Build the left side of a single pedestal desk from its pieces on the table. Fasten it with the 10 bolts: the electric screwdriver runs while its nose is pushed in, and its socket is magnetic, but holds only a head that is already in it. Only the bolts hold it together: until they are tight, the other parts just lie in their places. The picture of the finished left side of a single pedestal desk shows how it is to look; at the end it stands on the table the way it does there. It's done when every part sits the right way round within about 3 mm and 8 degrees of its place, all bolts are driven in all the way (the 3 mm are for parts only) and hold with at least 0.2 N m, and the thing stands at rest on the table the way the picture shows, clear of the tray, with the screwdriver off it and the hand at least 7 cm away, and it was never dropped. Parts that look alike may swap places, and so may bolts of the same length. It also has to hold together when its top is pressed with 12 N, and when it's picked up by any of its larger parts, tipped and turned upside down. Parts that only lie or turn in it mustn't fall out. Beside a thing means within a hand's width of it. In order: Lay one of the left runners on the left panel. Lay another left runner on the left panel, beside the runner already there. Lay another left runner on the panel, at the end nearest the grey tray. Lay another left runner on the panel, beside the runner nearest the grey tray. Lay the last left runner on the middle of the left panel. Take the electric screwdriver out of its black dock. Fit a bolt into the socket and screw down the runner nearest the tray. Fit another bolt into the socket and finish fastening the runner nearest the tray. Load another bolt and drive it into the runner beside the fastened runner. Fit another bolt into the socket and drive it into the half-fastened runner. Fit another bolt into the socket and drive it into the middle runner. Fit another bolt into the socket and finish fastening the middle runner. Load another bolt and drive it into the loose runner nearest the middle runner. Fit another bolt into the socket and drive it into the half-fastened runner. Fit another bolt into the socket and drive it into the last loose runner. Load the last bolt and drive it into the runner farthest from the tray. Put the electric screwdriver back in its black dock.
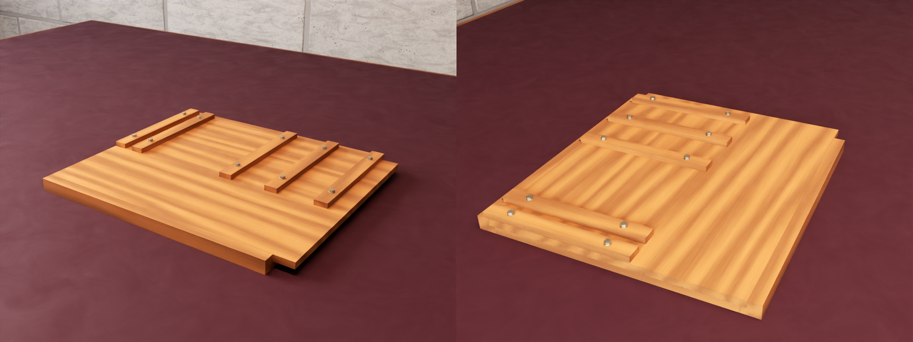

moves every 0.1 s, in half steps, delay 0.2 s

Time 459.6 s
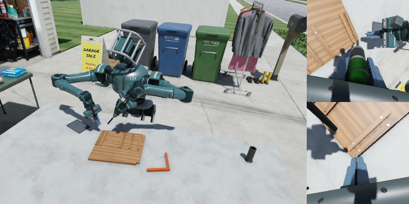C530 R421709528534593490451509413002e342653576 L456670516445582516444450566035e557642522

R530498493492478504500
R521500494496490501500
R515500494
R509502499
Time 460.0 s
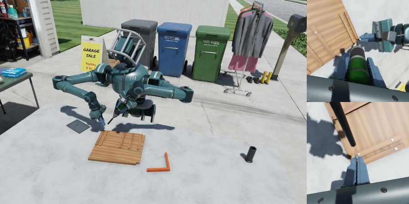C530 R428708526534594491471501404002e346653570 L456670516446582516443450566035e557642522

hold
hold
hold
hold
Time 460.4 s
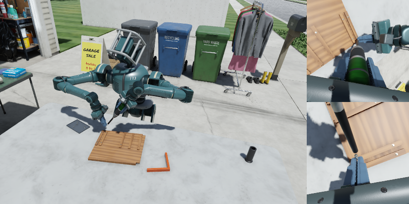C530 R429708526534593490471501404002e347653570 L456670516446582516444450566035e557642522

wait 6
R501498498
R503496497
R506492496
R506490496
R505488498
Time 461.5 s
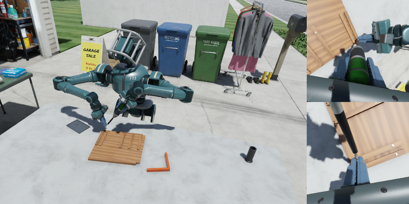C530 R430708525534593490471501404002e347653569 L456670516446582516443450566035e557642522

R503490497
R503492499
R503494499
R504496499 L500498500502498501500
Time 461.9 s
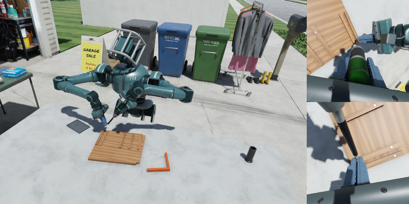C530 R431706524534593490471501404002e348652568 L456670516446582516443450566035e557642522

R505496498 L500498500506490500500
R503494497 L499500502514478496500
R503496499500500500500 L499500502526460492500
R502496501 L500502500537446490500
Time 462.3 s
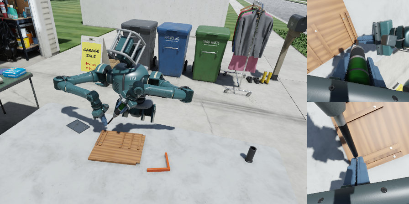C530 R431705524534594491471501404002e348652568 L456670516445582516438448558035e558641522

L500502500542440489500
L502500501542440489500e502484505
L502500501542438489500
L501500503540436488500
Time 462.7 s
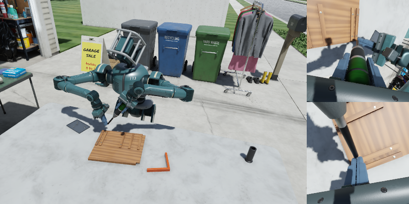C530 R431705524534594490471500404000e349651567 L456670516445582517418443511035e558639523

L500500500540438488500
L500500500540442488500
R502498501 L500500500535448491500e500484506
L500500500528458493500
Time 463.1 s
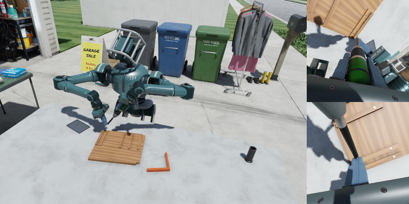C530 R431705524534594491471501404000e349651567 L457670516445582516421455458035e559637524

L500498500514478496500
L499498502504492499500
hold
hold
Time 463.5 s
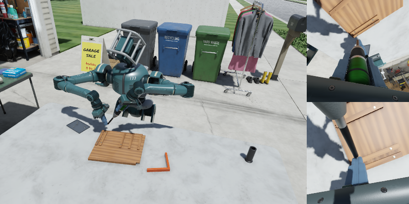C530 R432705524534594491471501404000e349651567 L457670516445582516430465438035e559635525

hold
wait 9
R500500500500500500515
R500500500500500500510
hold
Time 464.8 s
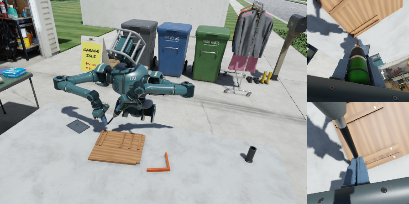C530 R432705524534594491472501404005e349651567 L457670516445582516429465438035e559635525

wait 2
L503494499
L507490498498500499500
R500498500 L509484499497504497500
R499494502 L511484499492508493500
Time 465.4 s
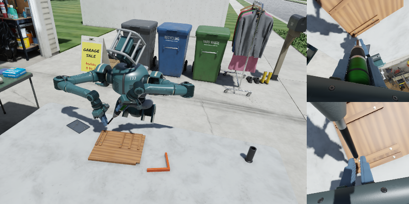C530 R432705524534594491471501404011e349651567 L457670516445582516429465438035e559635525

R497488501499500497500 L512486502486518487500
R499488502498500495500 L512488508480526478500
R510498501498500489500 L511494512476534471500
R523512500494498479488 L508500513474540466500
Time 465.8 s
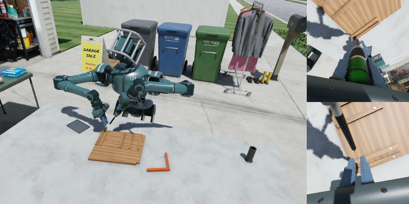C530 R431703524535593490471500404011e348651568 L460667516453587514421466448035e556631524

R539530498491498470500 L506504515474546464500e438458489
R549546498490500463500 L506506515477546462500
R552556497490500463500 L506510513482540466500
R548556495490500467500 L506512508488530475500
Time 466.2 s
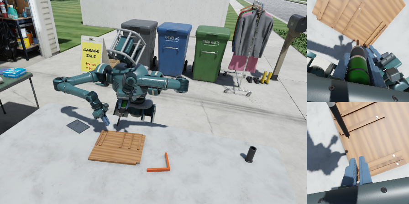C530 R437707524550585486472501404000e346660571 L461668519481598507403483481035e543623522

R535550497491500476500 L504512506493520485500
R522540499494500485500 L501510503496510492500
R508532501 L501506503499504496500
R502526501 L499504502
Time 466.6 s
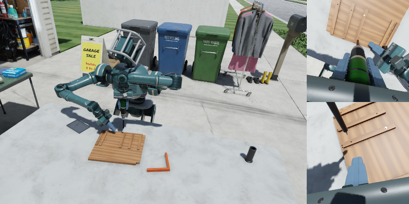C530 R446718523567572481473501404000e346672573 L462670521499600500400499502035e537621520

R500518500
R502512501
hold
R500508500
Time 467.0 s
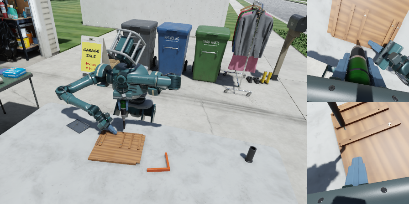C530 R447723523568571481473501404000e347674573 L462671521500600500400500502035e536621520

hold
hold
hold
hold
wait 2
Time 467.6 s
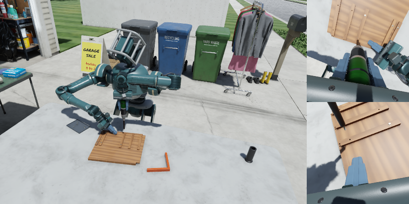C530 R447723523568570481473500404000e347674573 L462672521500600500400500502035e536621520

hold
hold
hold
hold
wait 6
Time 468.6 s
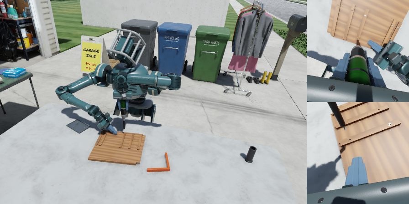C530 R447723523568570481473500404000e347674573 L462671521500600500400500502035e536621520

hold
hold
hold
hold
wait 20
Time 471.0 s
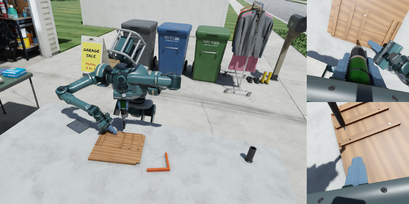C530 R447723523568570481473500404000e347674573 L462671521500600500400500502035e536621520

hold
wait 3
L501504498
L501514498
L500522500
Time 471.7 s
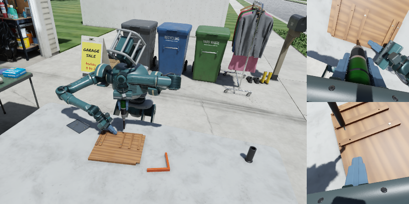C530 R447723523568570481473500404000e347674573 L462672521500600500400500502035e537621520

L500528500e501506498
Re501496498 L501526498
L501522498
L500516500
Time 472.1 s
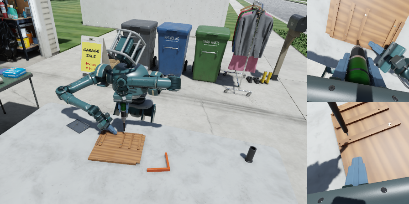C530 R447723523568570481473500404000e347674573 L462678521500600500400500502035e537623519

L499512502
L498506499
hold
L500500500
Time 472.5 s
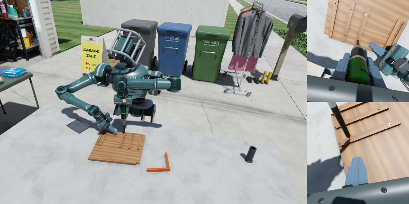C530 R447723523568570481473500404000e347673573 L462681521500600500400500502035e536624519

L500500500
L500502500
L501502498
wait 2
L500502500
